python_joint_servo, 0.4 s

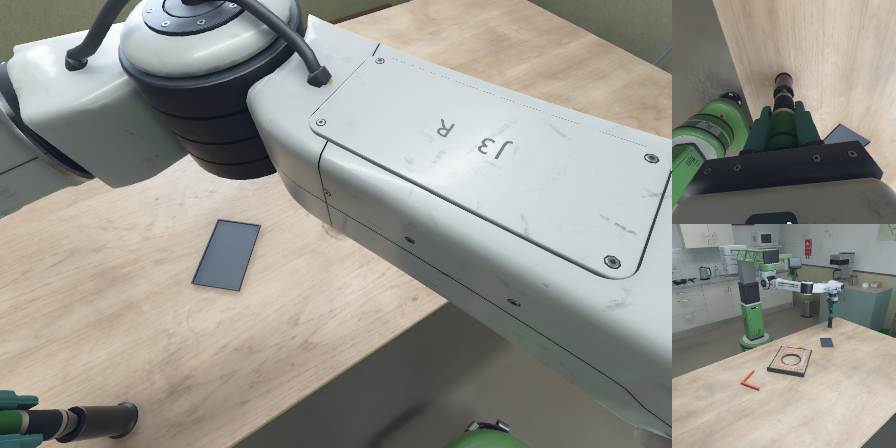R joints -14 89 -96 76 -90 82 -2, 654 457 182, 0 2 -100, 100 3 0, 31. Torso joints 413. Base. Head -31 59. Camera 500 160 558, 44 -27 -86, -52 -85 0
arm.servo_j([-0.242, 1.551, -1.682, 1.328, -1.569, 1.432, -0.029])
arm.gripper.move(0.031)
torso.move(0.413)
base.move(0.000, 0.000, 0.000)
head.move(-0.546, 1.033)

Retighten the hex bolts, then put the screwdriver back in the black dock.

arm.servo_j([-0.246, 1.538, -1.691, 1.321, -1.579, 1.419, -0.032])
arm.gripper.move(0.000)
